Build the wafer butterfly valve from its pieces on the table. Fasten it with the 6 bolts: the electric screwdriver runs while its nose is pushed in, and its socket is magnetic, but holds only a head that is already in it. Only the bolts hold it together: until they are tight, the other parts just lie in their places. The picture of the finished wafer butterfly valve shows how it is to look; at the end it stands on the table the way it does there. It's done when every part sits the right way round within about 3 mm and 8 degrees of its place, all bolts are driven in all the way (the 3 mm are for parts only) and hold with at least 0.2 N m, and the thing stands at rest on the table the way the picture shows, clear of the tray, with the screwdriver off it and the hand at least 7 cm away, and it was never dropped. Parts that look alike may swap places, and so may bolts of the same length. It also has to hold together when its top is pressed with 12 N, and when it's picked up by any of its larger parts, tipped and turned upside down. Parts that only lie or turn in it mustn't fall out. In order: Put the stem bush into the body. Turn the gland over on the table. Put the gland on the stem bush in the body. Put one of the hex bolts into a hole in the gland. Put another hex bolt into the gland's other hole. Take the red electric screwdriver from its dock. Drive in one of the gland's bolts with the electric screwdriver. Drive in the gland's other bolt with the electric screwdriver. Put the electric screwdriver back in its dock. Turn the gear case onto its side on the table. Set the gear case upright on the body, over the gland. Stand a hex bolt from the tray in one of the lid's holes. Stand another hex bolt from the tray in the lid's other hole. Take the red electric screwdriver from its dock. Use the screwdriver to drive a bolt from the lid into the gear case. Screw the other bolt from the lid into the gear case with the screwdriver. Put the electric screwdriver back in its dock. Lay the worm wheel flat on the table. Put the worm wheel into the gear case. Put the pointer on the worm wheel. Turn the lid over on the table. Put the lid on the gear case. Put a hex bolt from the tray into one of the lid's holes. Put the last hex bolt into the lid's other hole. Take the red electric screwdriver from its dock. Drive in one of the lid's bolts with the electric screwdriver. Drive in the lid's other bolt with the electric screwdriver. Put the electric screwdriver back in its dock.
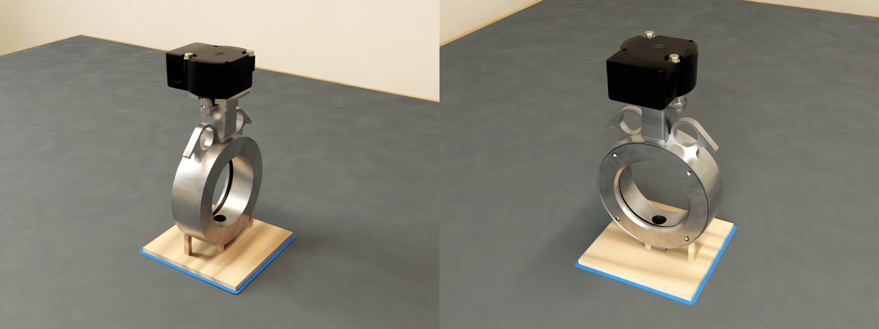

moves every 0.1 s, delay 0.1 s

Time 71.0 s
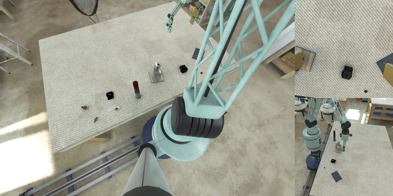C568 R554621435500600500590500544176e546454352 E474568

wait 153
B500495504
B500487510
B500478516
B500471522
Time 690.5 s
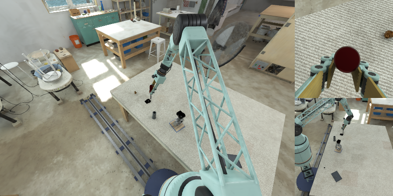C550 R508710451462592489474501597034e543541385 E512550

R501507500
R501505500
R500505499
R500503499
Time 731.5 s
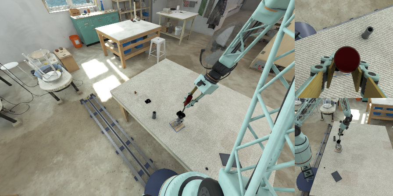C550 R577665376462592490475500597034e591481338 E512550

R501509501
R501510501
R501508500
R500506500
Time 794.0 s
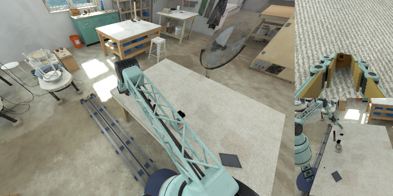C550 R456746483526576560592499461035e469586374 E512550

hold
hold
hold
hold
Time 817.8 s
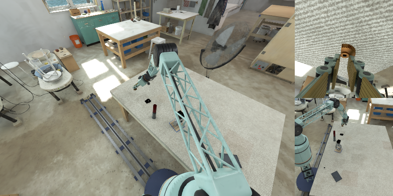C550 R458725488442577525464503407019e521571391 E512550

R499453497500484495500
R501456493501484495500
R506462488501484495500
R510468483501484495500
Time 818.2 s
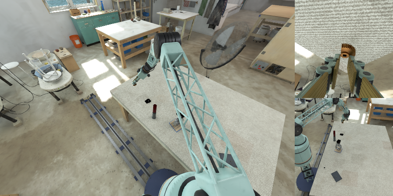C550 R458705487444581515484507402019e521557388 E512550

R514475478500483495500
R517482473500483495500
R521487469500483495500
R524491465499482494500
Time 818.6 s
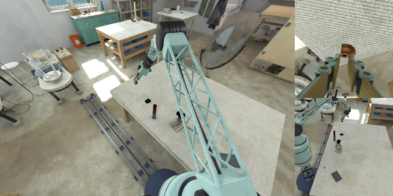C550 R463693478447585505508511401019e524545385 E512550

R525493464499481494500
R525494464498481494500
R524495464498481495500
R524495464498481495500
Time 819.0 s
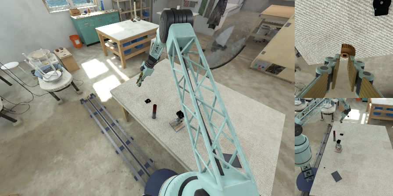C550 R474690463454588494534511407019e527536381 E512550

R526494464498481495500
R527494465497481495500
R527493466497481495500
R527493466496481496500
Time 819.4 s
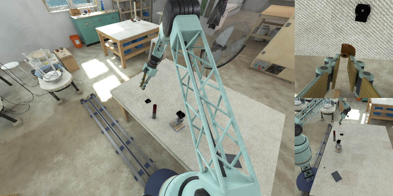C550 R484687447462591483558509419019e529528378 E512550

R527493466497481496500
R528494466496481496500
R527494466496481496500
R527494467496481496500
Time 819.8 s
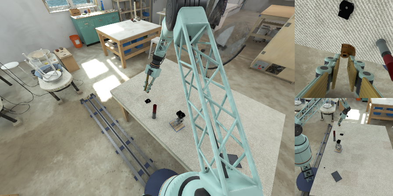C550 R496684432472592472578505437019e531522375 E512550

R527493466496481496500
R528494466495481497500
R528495466495481497500
R529496467495481497500
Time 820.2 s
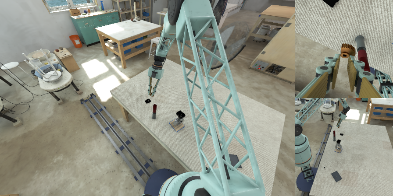C550 R508681418483591462592501461019e532516372 E512550

R531497469495481497500
R533498471494481497500
R534499473494482497500
R536501475494482497500
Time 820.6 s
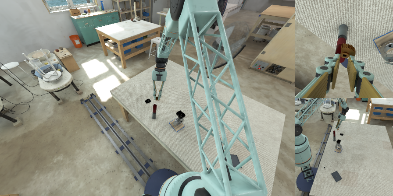C550 R519680405494589456599498484019e534512370 E512550

R537502477494482497500
R538502479493482497500
R538501480493481498500
R539502480494481498500
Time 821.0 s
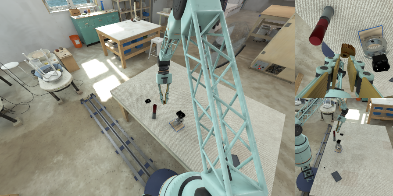C550 R537681393510585448599497513019e536512370 E512550

R540503479494482497500
R541503479494483497500
R543504478494485498500
R542504477495488498500
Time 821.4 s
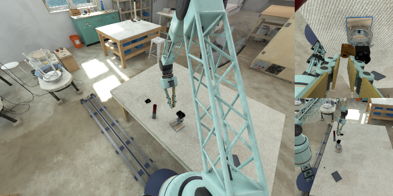C550 R554682384524581446593498538019e539513371 E512550

R539505479496491498500
R532507482498494498500
R524510486
R515510491
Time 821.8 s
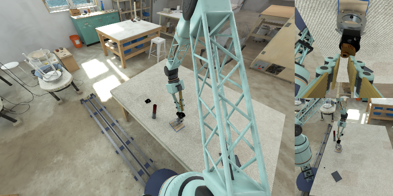C550 R570685375531577445587500549019e546513371 E512550

R508510497499499499500
R503507499
hold
R500500500
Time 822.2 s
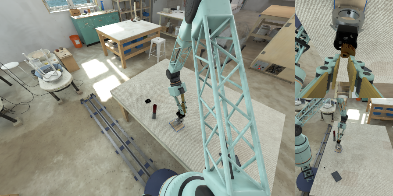C550 R574689372532576444586500550019e548516373 E512550

hold
hold
R500500500
hold
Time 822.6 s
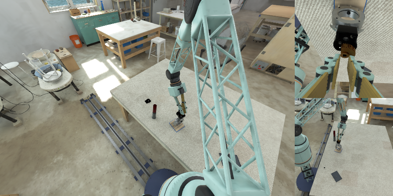C550 R574689372533576444586500550019e548516373 E512550

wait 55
R500501500
R500507500
R500511500
R500510500
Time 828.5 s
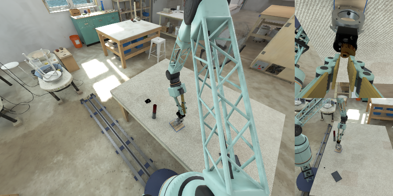C550 R574691372533576444586500550019e548517374 E512550

R499506499
R499505499
R500504500
R500503500
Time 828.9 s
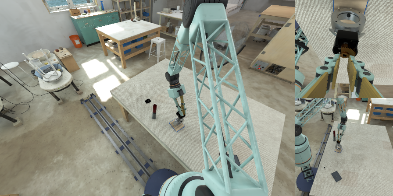C550 R574694372533576444586500551019e548520376 E512550

R500502500
hold
R500501500
R500501500
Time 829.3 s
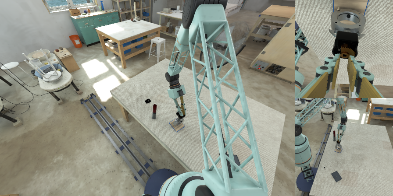C550 R574695372533576444586500550019e548521376 E512550

R500501501
hold
R500500500
hold
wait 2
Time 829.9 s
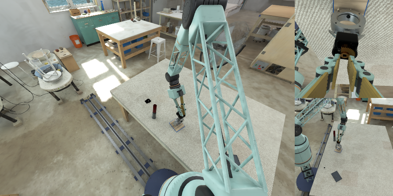C550 R574695372533576444586500550019e548521376 E512550

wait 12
R500500500
R500501499
R500502499
hold
R499501500
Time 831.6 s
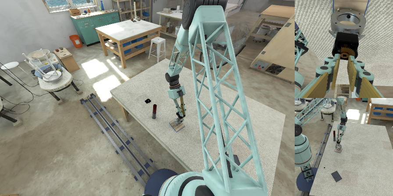C550 R574696372533576444586500550019e548522376 E512550

hold
R500502500
hold
R500501500
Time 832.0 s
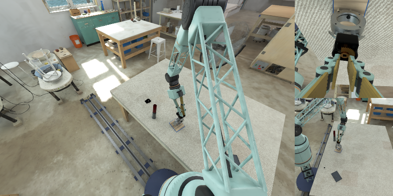C550 R574697372533576445586500551019e547522377 E512550

R500501500
hold
R500501500
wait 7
R500501500500500500514
R500501500500500500505
hold
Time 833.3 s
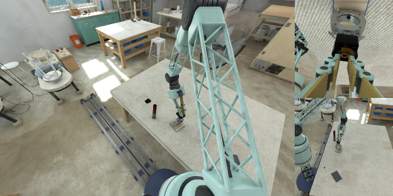C550 R574697372533576444586500550019e547523377 E512550

hold
hold
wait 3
R500498500
R499493502
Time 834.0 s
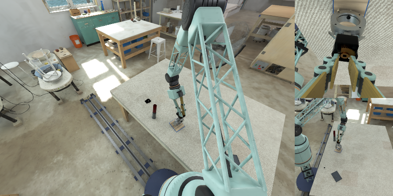C550 R574697372533576444586500550024e548523377 E512550

R498488503
R497485505
R497484505
R498488504500500500500
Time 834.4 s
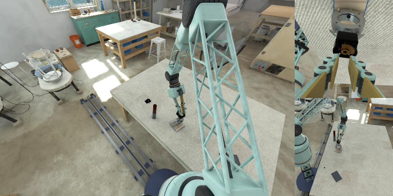C550 R573693374533577445586500551024e547519375 E512550

R498493503
R499497501
hold
hold
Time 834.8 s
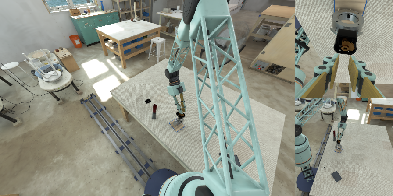C550 R573689375533577445586500551024e547516373 E512550

hold
hold
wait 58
R500495502
R501486505
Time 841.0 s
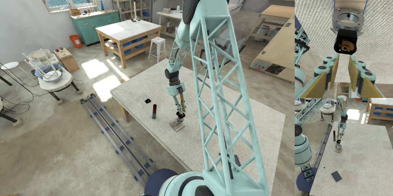C550 R573689375533577445586500551024e546517373 E512550

R502476510
R502469516
R503464521
R505462522
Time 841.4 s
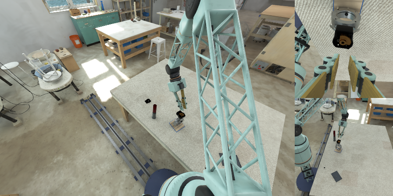C550 R573679379533577445586500551024e547510370 E512550

R506463522
R505466520
R503470518
R503474515
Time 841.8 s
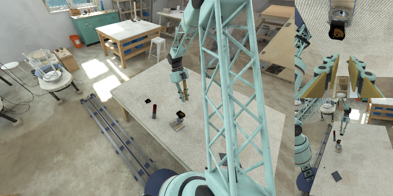C550 R575663389532577445586500550024e549503365 E512550

R503481511
R502488507
R500494504
hold
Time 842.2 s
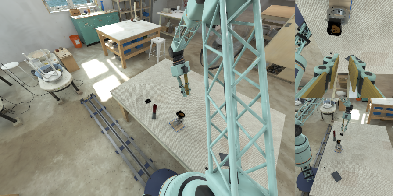C550 R576655393532577445586500550024e550500363 E512550

hold
hold
hold
hold
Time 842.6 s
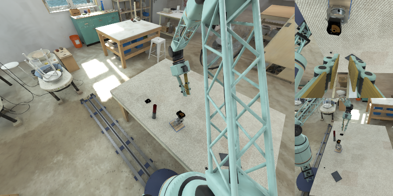C550 R576654394533577445586500551024e549500363 E512550

hold
R501501500
R501504500
R500507500e500508500
R499511500
R500514500e500516499
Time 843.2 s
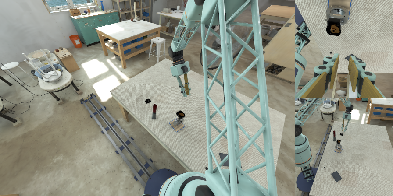C550 R576654394533577445586500551024e549501363 E512550

R500517501e500519498
R500522500e500524498
R500524500e500525498
R500527500e500528499
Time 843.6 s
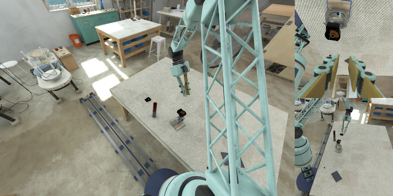C550 R576654394533577445586500551024e549501363 E512550

R500530500e500531498
R500532500e500534497
R500534500e500537495
R500535500e500540493
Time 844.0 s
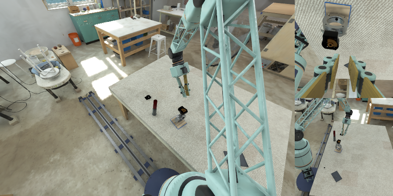C550 R576657394533577445586500551024e549503365 E512550

R500536500e500543490
R500537500e500546487
R500539500e500549484
R500539500e500551481
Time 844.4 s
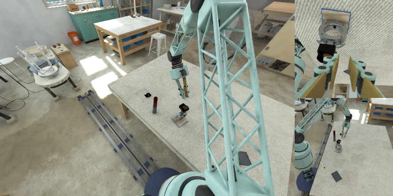C550 R576664394533576444586500550024e549507368 E512550

R500537500e500553477
R500536500e500554474
R500536500e501556471
R500535500e501556468
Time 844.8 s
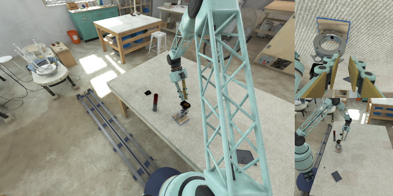C550 R576670394533576444586500550024e549512371 E512550

R500533500e501556465
R500531500e501555463
R500528499e501554461
R500525499e501552460
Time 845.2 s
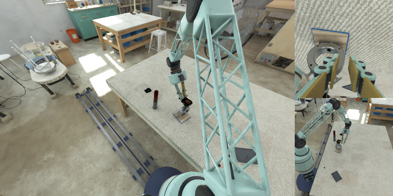C550 R576675394533576444586500550024e549515373 E512550

R500522500e501551459
R500519500e501548459
R500516500e501545459
R500513500e501541460
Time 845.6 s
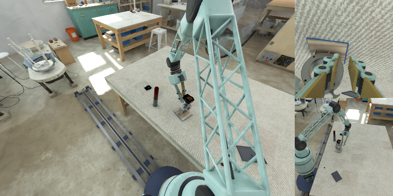C550 R576675394533576444586500550024e549515373 E512550

R500509500e501537462
R500504499e500531464
Re500526467
Re500523471
